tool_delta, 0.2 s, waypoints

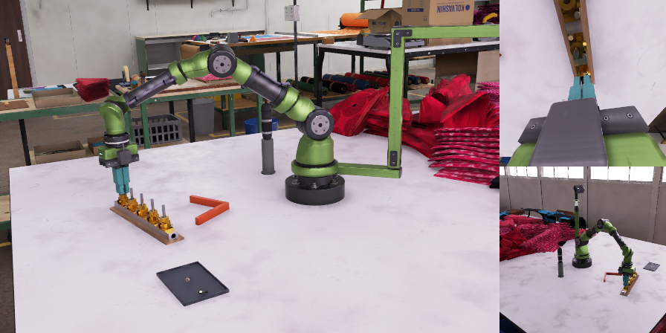R -368 472 1427, 0 100 0, -79 0 -61, 6. Camera 540, -1 29 96, 100 4 0

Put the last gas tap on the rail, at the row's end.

R500500501500500500494
